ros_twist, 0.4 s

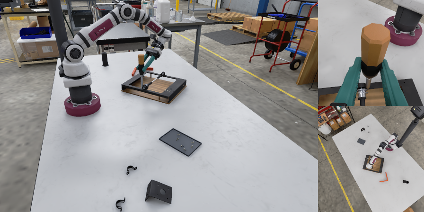R 318 31 165, -71 -45 -55, -53 84 0, 30. Camera 53 -998 575, 29 81 -52, 94 -33 1

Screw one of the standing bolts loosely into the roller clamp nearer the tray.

twist: {linear: {x: -0.004, y: -0.005, z: 0.002}, angular: {x: 0.00, y: 0.00, z: 0.00}}
gripper: {position: 0.000}
